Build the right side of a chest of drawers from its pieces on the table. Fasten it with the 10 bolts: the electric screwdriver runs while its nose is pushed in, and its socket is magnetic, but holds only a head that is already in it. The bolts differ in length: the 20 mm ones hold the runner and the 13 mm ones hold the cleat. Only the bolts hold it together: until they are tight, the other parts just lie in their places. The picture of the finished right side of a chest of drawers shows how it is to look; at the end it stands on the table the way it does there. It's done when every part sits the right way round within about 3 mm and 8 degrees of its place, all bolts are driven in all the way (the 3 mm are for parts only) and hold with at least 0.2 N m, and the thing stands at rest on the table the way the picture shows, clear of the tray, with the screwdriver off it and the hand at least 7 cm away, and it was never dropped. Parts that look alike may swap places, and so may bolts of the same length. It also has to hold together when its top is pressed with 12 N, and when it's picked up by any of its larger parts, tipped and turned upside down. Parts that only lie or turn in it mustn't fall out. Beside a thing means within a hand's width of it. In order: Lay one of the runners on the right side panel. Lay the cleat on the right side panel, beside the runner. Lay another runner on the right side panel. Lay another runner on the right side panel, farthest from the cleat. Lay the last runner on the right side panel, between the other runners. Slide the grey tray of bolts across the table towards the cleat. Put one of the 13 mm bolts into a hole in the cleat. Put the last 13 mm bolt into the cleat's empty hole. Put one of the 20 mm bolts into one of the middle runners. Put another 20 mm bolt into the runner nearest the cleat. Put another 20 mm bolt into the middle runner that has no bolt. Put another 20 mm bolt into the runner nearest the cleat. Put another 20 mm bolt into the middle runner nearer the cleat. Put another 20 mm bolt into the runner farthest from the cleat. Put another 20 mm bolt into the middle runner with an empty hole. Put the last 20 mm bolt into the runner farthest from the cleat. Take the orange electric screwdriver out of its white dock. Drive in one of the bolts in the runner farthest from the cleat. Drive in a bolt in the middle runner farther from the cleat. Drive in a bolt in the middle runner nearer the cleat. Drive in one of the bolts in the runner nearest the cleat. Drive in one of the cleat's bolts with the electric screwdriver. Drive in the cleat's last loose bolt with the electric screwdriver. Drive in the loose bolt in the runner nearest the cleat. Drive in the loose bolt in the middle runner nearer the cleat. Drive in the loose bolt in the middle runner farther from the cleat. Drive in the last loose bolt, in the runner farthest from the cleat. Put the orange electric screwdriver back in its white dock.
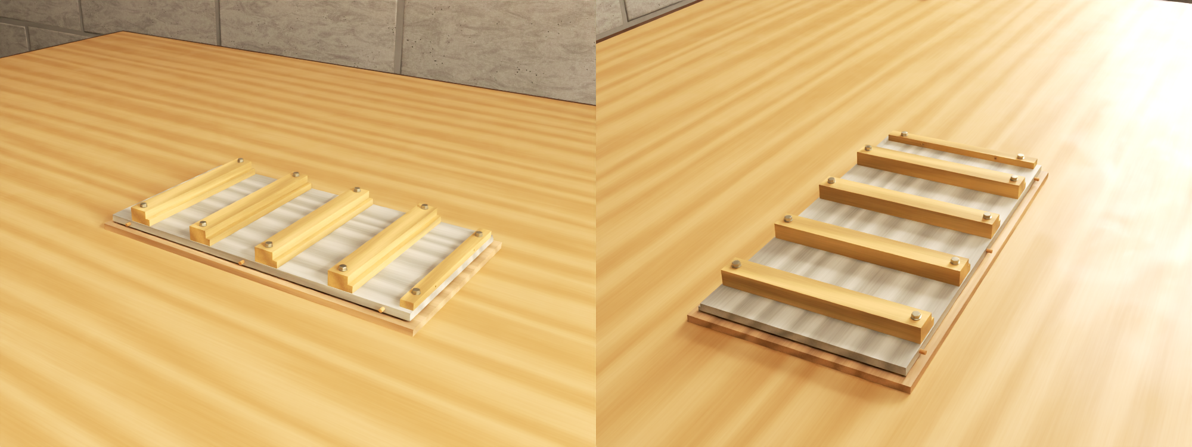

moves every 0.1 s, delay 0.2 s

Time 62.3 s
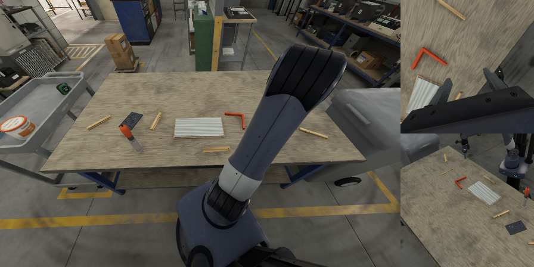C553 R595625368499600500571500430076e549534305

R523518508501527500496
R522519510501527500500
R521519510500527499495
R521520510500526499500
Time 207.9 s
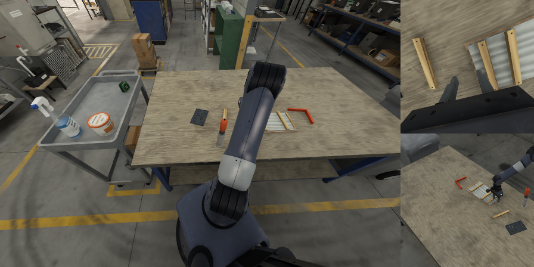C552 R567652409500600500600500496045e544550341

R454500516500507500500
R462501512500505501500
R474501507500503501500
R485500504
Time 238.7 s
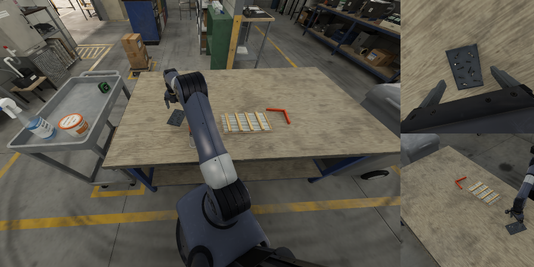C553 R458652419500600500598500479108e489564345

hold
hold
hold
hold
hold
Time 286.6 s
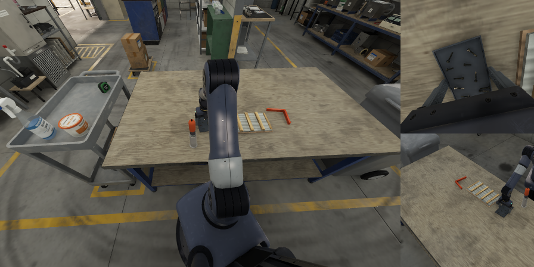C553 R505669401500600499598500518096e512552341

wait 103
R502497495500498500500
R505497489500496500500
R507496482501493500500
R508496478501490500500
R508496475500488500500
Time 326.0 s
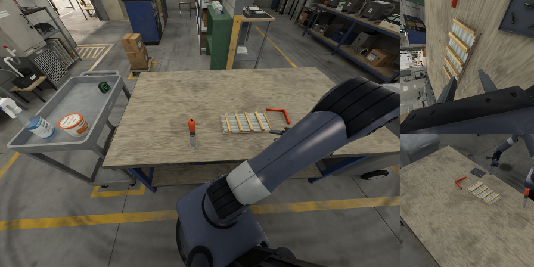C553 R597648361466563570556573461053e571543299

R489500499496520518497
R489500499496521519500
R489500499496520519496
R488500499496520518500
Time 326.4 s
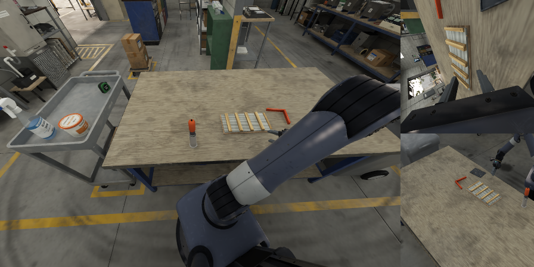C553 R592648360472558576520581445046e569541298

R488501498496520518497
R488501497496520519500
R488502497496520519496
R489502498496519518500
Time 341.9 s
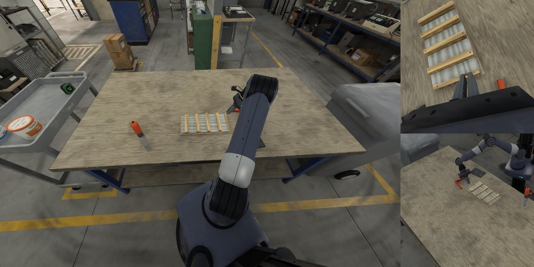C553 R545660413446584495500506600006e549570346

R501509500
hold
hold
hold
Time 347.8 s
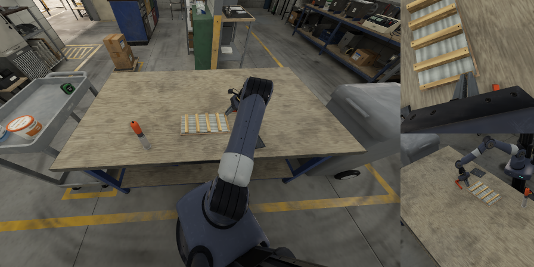C553 R544666416450587496495502600006e548574348

hold
R500501499
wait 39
R500500499500500500500
R499499499
R498498500
R498499500
hold
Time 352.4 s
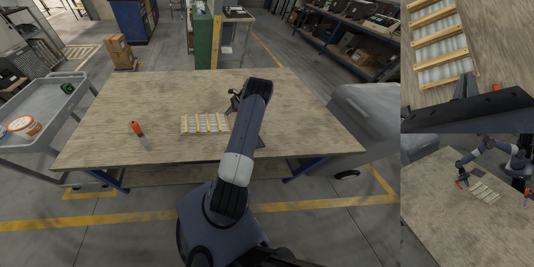C553 R544666415450586496495502600006e548574348

R500501499
R501501499
hold
R501501499
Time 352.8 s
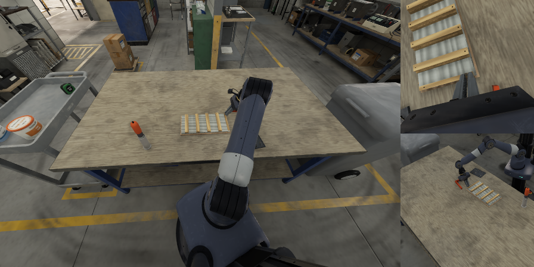C553 R544666416450586496495502600006e547574349

hold
R499500499
hold
R499500499
hold
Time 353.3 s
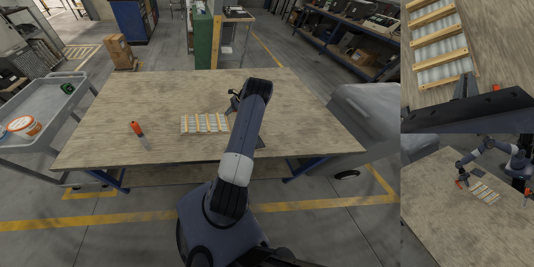C553 R544667416450586496495502600006e548574349

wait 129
R499499499500500500514
R499499499500500500508
hold
hold
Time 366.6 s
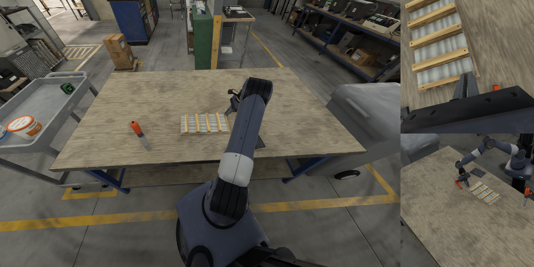C553 R544667416450586496495502600007e548574349

hold
R500498499
R500496499
R500494499
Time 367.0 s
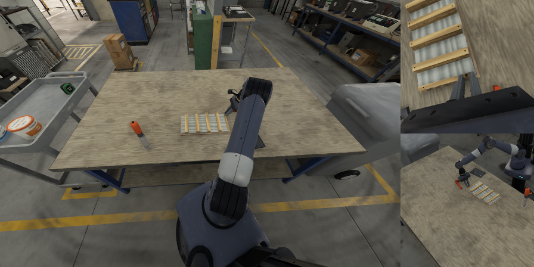C553 R543667416450586496495502600014e547574349

R500490498
R500484498
R501483494498504501500
R505487486495512504500
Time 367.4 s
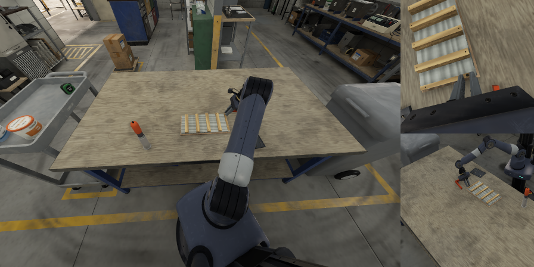C553 R543665415450586496495502600014e547573348

R507492479493519505500
R507495476492524506500
R506497477491525507500
R507497479490525508500
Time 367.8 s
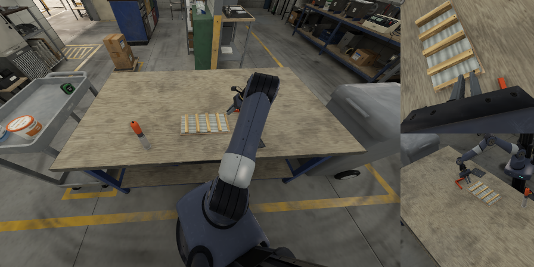C553 R545659410446584499511508599014e549567343

R506496481489524508500
R505495481489524508500
R505496481489523507500
R505496483489523508500
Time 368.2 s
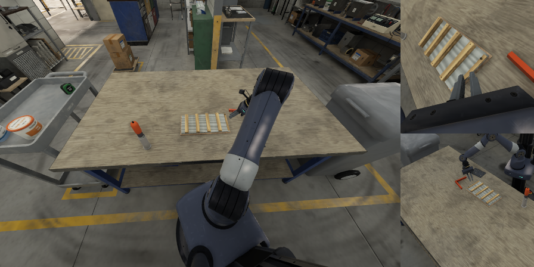C553 R548658401438578509545525586014e553560336

R505497485489523508503
R505497486489524508500
R504498486489524509496
R504498486489523510500
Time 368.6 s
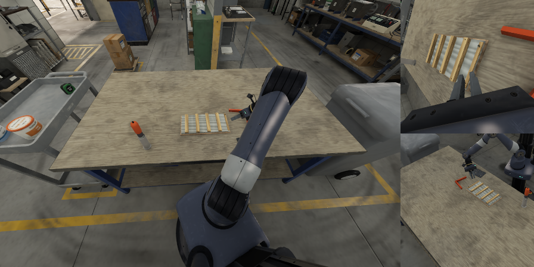C553 R550656394434573520567544560016e556556330

R504498486489523510500
R505498486489523510500
R505499487489523510500
R504499488489522510500
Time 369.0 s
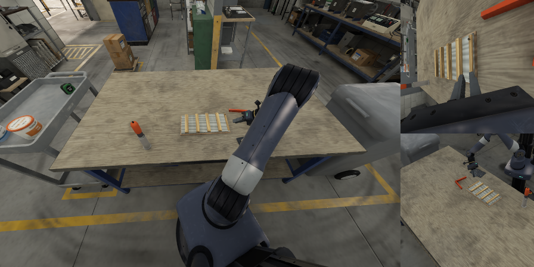C553 R552656388433567532574562525012e558552325

R505498487488522511500
R505499487489522511500
R505500487489522511500
R505499487489522512500
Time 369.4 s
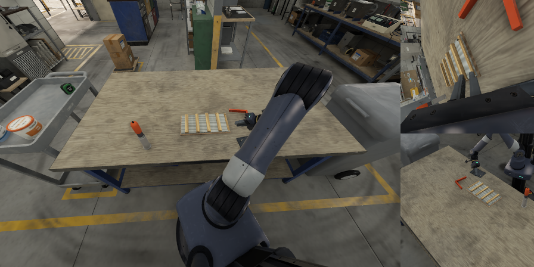C553 R554655383436563544565575488012e560550320

R505499487489522512500
R505500487489522513500
R505500488490522513500
R505500487490522513500
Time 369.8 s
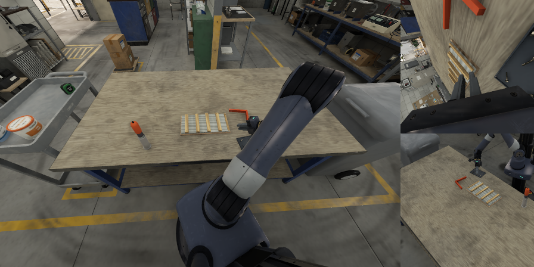C553 R556655377441560554542580457012e561547315

R505501487490521513503
R506501487490521513500
R506502487490522513497
R505502486490522514500
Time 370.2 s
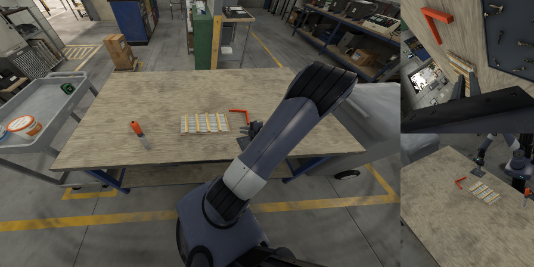C553 R559656372449558563508576436015e562545311

R505502486491522515500
R506501486491521514500
R506502485491522514500
R506503485492521514500
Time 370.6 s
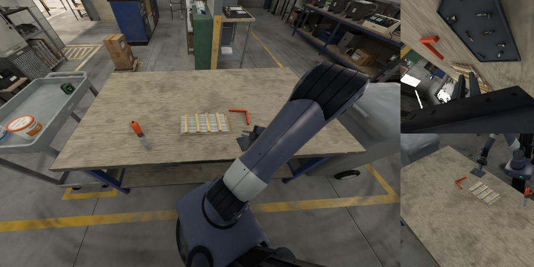C553 R561656366459558570470564429012e562543307

R506503485492521515500
R507502484492521515503
R507502484492521515500
R509503483493522515496
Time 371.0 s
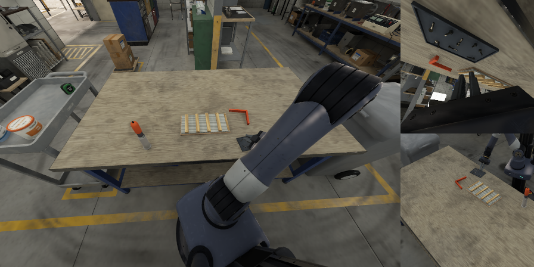C553 R564658359469559575435544438012e563542302

R509504481493521515500
R508504479493522516500
R507505480494520514500
R507508481495517512500
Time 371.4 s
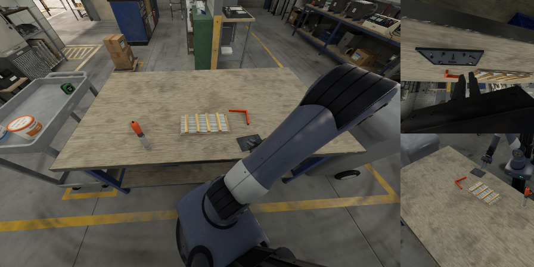C553 R568659352480561576411520460011e563541298

R505512488496512509500
R502515497498506504500
R500513503
R499506502
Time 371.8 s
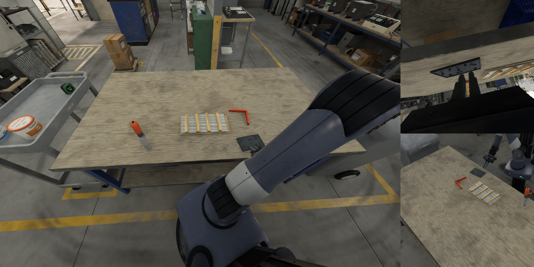C553 R571662344488564576401501483011e566541295

hold
hold
hold
hold
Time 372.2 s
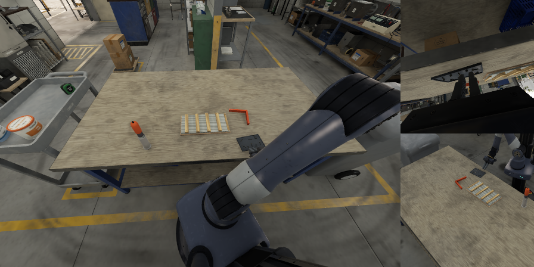C553 R571666345488564576401500485011e570544297

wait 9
R500500501
R499502506
R498504512500501500500
R498506515
R498506514
R498506510
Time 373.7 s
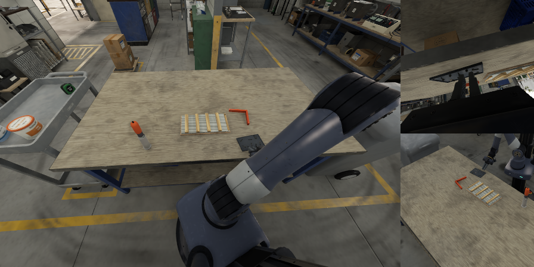C553 R570667348489564576401500485011e570545299

R499506507
R500505503
R500503501
R499502500
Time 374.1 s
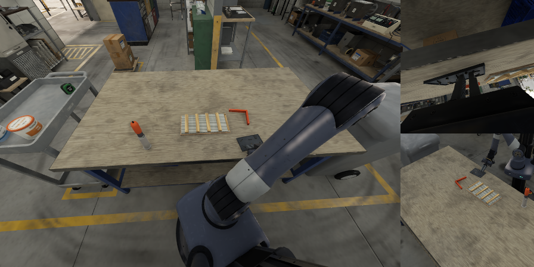C553 R570670352489564576401500485011e571548304

R499501500500500500489
hold
hold
hold
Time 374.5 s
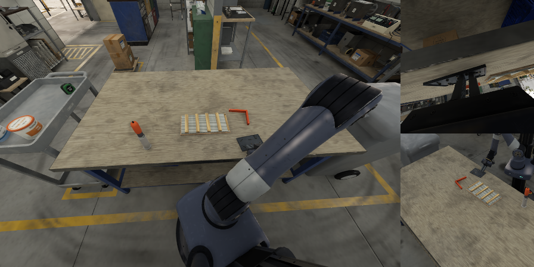C553 R570670353489564576401500486007e571549305

hold
R500500500
hold
hold
R499500500
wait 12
R499495500
R499486501
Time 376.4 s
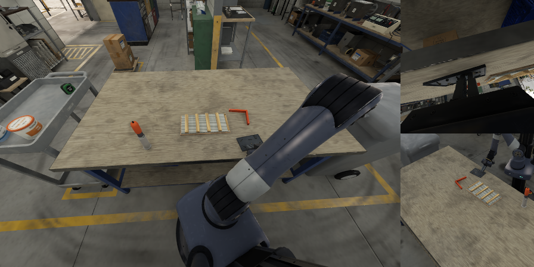C553 R570670352489564576401500486006e571549305

R497483505499495501500
R494487510498488503500
R492492512496482505500
R491495513494478505500
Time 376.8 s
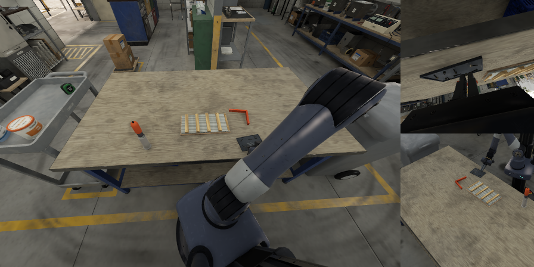C553 R569665354484565574402499480006e567544303

R491496514491475503500
R491497513489474502500
R491496513487474500500
R491496513486475498500
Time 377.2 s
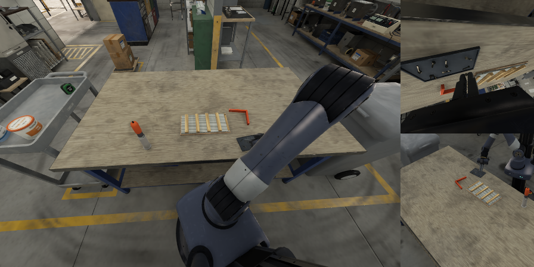C553 R565663360458570557414489449006e564544306

R491496513486476495500
R490496513486477493500
R489496513487477490500
R488496512487478487500
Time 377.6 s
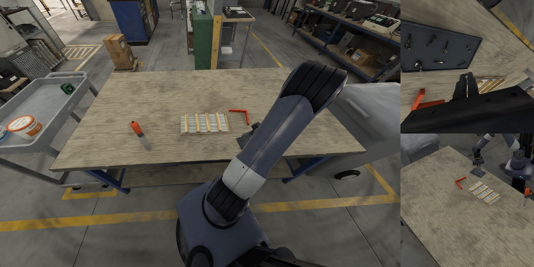C553 R561661366446581523437479425006e560546314

R488497511489480484500
R488497511490480482500
R489497511492481480500
R489497512494482479500
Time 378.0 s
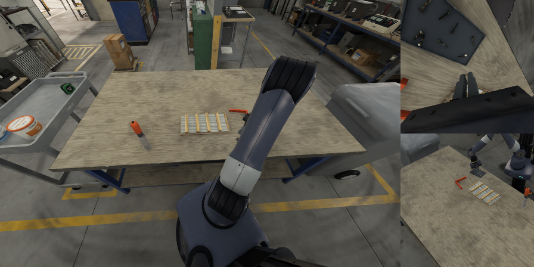C553 R557660371462592491459474413006e550547323

R489497512498483478500
R489498511501484477500
R489498511503484476500
R488498512506485476500
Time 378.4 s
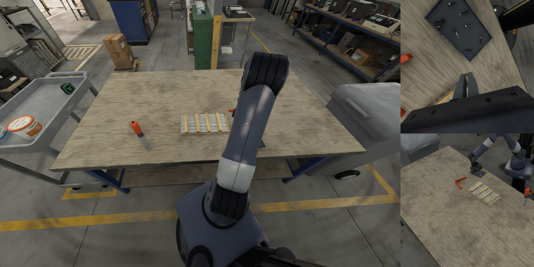C553 R552659376497598478475478406006e538546328

R488498512509486478500
R488499512511486479500
R488502512511487481500
R489505512511489485500
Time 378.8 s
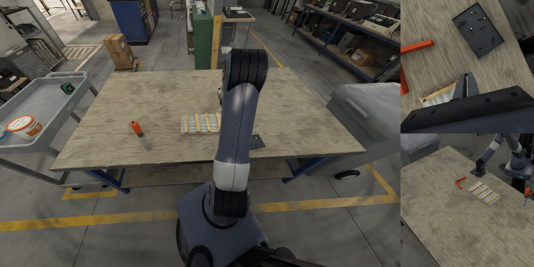C553 R547659381534593491492493401006e525544328

R493510508508493492500
R496514503504497497500
R499511500
R500504500
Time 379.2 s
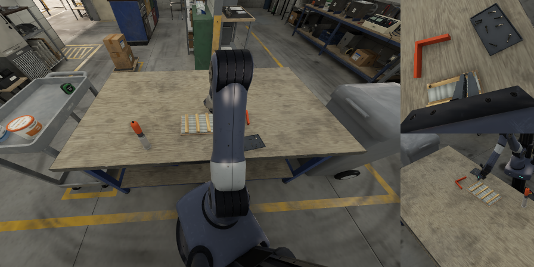C553 R546664387551585510507507401006e520547329

hold
R501500499
hold
hold
hold
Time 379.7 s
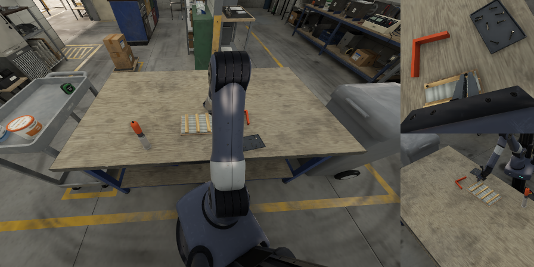C553 R545666387551585510507507401006e520548330

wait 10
R500501500499500500500
R500502499
R501503499499500501500
R501502499
R500502500
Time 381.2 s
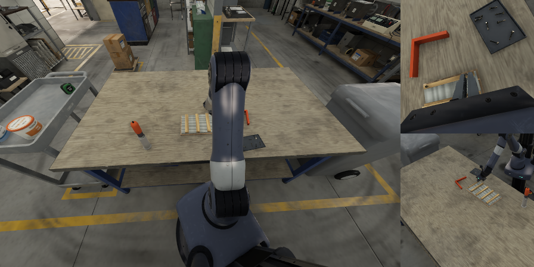C553 R543665386551585508505506400006e516546331

R500502500
hold
R500500499
R500500499
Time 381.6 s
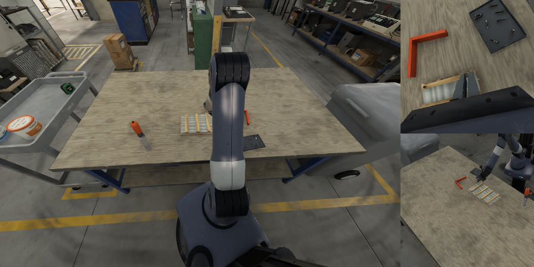C553 R543666386551586508505506400006e516547332

R501501499
R501501500
R500501500
hold
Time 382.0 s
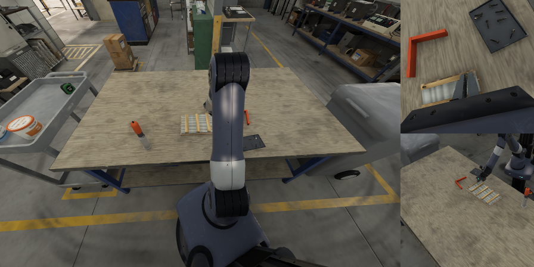C553 R546669386550586509507506400006e520550332

hold
R501501499
hold
hold
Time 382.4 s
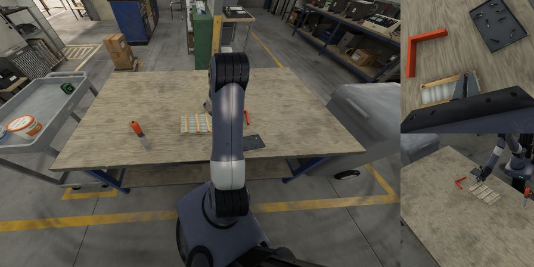C553 R545669387551586509507506400006e520550332

hold
hold
hold
hold
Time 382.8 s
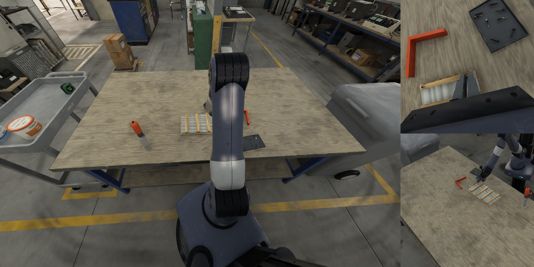C553 R546669386550586509507506400006e520550332

hold
hold
hold
hold
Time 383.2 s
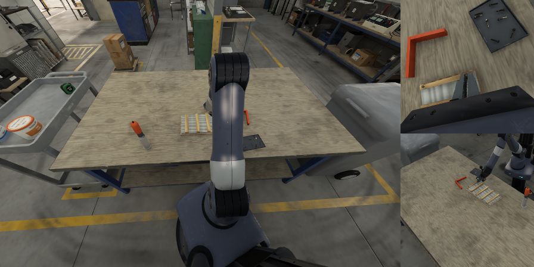C553 R546669386550586509507506400006e520550332

hold
hold
R500500500
hold
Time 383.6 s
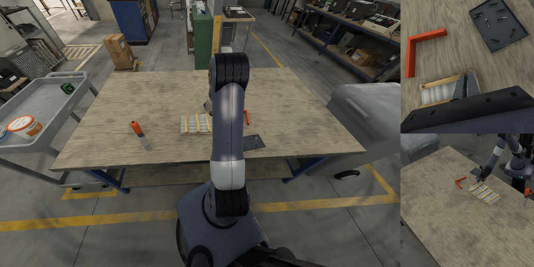C553 R546669386550586509507506400006e520550332

hold
hold
hold
hold
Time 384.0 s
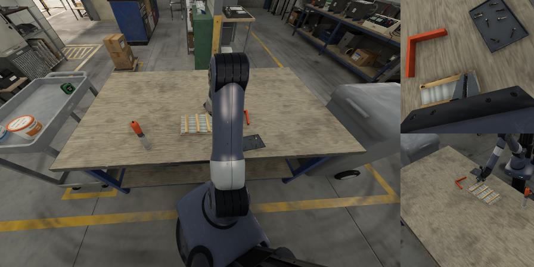C553 R545669387551586508507506400006e520550333

hold
hold
hold
hold
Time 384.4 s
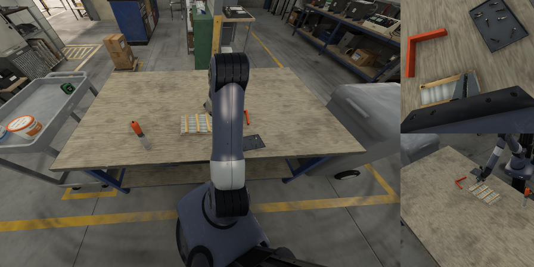C553 R545669387551586509507506400006e520550333

hold
hold
hold
hold
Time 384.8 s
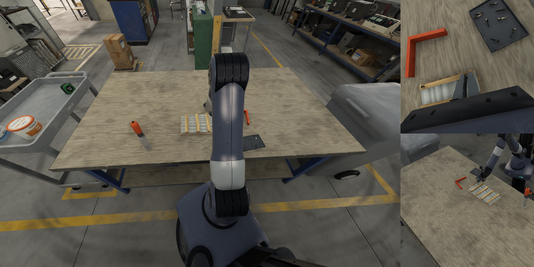C553 R545669387551586509507506400006e520550333

hold
hold
hold
hold
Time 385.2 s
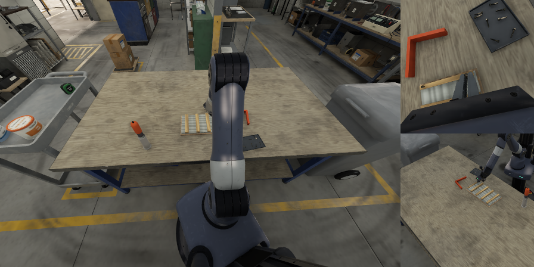C553 R545669387551586509507506400006e520550333

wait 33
R500499499500500500515
R500499499500500500508
hold
hold
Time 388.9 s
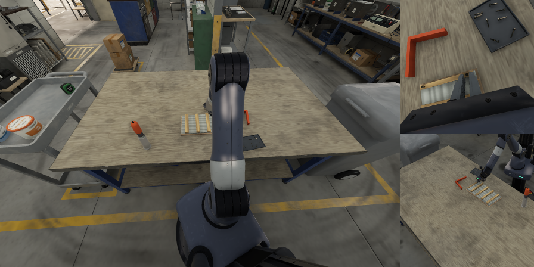C553 R543667386551586507505506400017e516548332

hold
hold
R500497500
R501495499
